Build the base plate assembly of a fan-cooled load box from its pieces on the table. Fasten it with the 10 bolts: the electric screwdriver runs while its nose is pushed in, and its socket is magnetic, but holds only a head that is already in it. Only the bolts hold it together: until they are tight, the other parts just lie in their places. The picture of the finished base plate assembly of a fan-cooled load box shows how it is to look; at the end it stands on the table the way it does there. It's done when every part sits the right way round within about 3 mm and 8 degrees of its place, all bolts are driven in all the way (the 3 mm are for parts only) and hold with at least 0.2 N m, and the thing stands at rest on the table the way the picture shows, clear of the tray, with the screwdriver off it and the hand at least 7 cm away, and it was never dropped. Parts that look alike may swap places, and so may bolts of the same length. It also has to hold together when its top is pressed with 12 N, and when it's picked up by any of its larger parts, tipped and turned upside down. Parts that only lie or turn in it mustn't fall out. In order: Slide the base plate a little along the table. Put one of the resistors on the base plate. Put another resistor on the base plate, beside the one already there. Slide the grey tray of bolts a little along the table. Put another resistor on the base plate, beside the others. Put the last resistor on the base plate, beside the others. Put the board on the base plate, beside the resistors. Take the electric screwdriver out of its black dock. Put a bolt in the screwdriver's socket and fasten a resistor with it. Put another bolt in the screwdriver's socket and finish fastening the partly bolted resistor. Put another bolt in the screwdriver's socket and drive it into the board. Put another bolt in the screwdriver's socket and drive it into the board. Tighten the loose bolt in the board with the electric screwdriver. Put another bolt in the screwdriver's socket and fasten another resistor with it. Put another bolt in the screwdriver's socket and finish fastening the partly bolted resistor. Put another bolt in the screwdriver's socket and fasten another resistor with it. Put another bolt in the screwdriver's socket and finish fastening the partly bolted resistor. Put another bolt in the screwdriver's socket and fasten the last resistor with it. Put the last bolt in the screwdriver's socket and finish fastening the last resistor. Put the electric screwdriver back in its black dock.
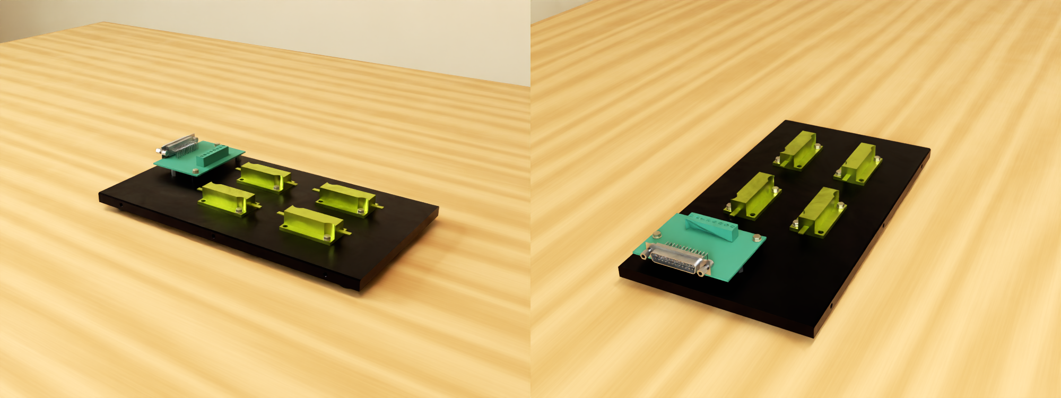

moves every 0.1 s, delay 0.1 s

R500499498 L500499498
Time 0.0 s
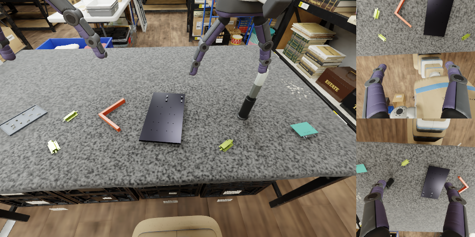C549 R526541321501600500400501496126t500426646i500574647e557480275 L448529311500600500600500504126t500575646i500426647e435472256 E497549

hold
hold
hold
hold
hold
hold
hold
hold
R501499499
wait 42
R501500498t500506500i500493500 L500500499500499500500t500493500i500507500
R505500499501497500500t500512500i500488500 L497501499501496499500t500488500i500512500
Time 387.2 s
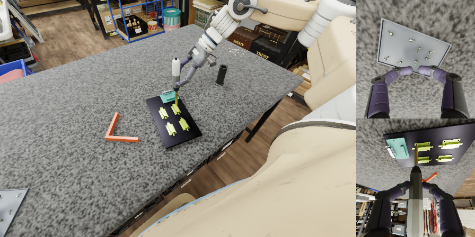C552 R500591367439578487523501403020t500482645i500519646e585533340 L362627258501600501541501409009t500513630i500487630e372536208 E463552

R501501499
R501501499
R501501498
R500498499
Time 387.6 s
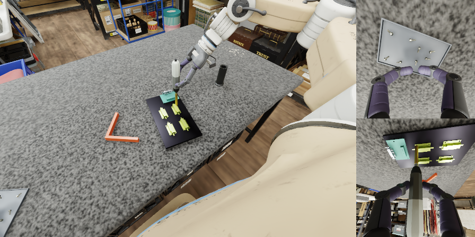C552 R500592367439578487523501403020t500482645i500519646e584533340 L362627258501600501541501409009t500513630i500487630e372536208 E463552

R500498499
R500498499
hold
hold
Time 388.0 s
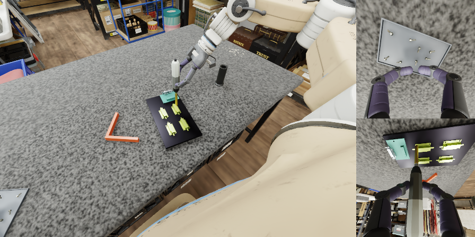C552 R500592367439578487523501403020t500482645i500519646e584533340 L362627258501600501541501409009t500513630i500487630e372536208 E463552

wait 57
R500499498
R500501498
R501503499
R501503499
hold
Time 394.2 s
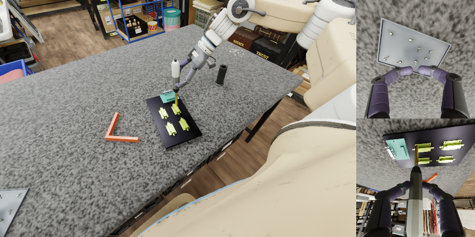C552 R500592367439578487523501403020t500482645i500519646e584534340 L362627258501600501541501409009t500513630i500487630e372536208 E463552

R501503499
hold
R501503498
hold
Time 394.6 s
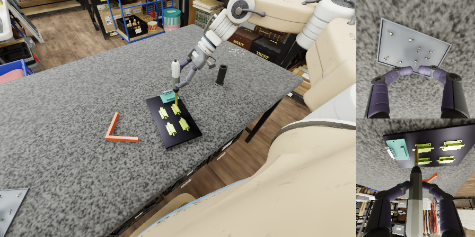C552 R500593367438578487523501403020t500482645i500518646e584534341 L362627258501600501541501409009t500513630i500487630e372536208 E463552

R501503499
R501503499
hold
R501504498
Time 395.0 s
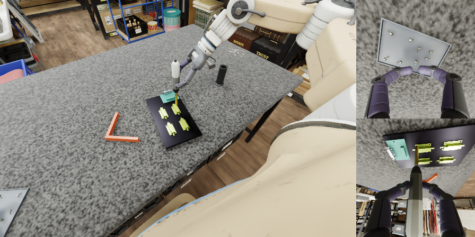C552 R500593367438578487523501403020t500482645i500518646e584534341 L362627258501600501541501409009t500513630i500487630e372536209 E463552

hold
hold
hold
hold
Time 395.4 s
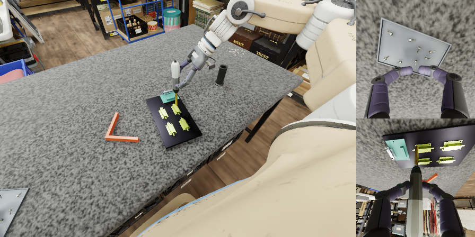C552 R500593367438578487523502403020t500482645i500518646e584534341 L362627258501600501541501409009t500513630i500487630e372536209 E463552

hold
R501504499
hold
hold
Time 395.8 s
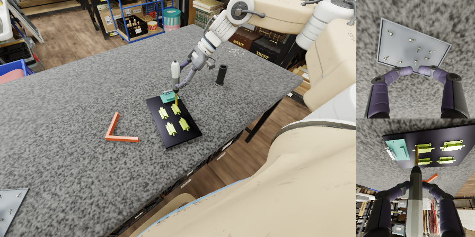C552 R500593368438578487523502403020t500482645i500518645e584534341 L362627258501600501541501409009t500513630i500487630e372536209 E463552

Ri500455470
hold
hold
hold
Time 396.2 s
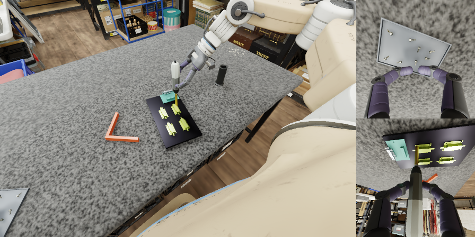C552 R500593368438578487523502403020t500482645i500518646e584534341 L362627258501600501541501409009t500513630i500487630e372536209 E463552

R502504498
hold
hold
hold
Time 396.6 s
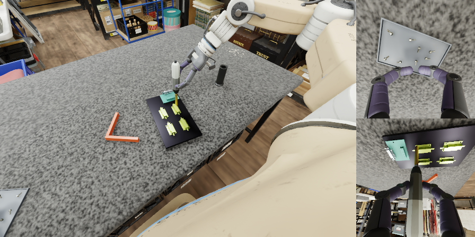C552 R500594367438578487523502403020t500482645i500518646e585534341 L362627258501600501541501409009t500513630i500487630e372536209 E463552

hold
hold
hold
R501504499
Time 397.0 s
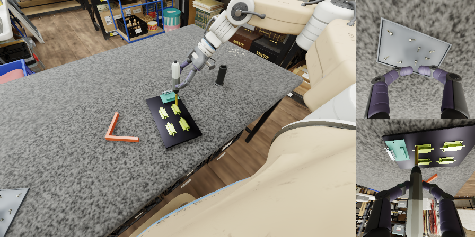C552 R500594367438578487523502403020t500482645i500518646e585534341 L362627258501600501541501409009t500513630i500487630e372536209 E463552

hold
hold
R501503498
hold
